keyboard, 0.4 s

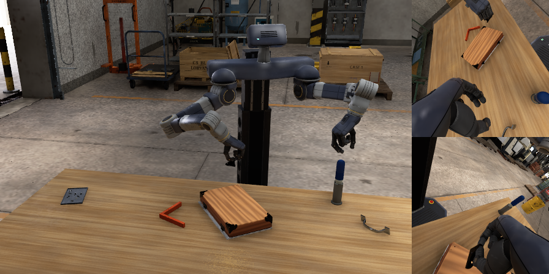R 119 762 1694, 0 100 0, 95 0 30, 0, tips 18 38 107, 19 50 108, 6 44 67, -10 42 59, -21 40 54. L 540 626 1519, 30 95 0, 95 -30 10, 29, tips 15 -25 124, 24 -68 126, 7 -69 125, -10 -40 66, -21 -39 60. Base. Camera 946, 0 35 93, 100 1 0

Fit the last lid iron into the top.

R> a9 f3 w28 q4 L> x1
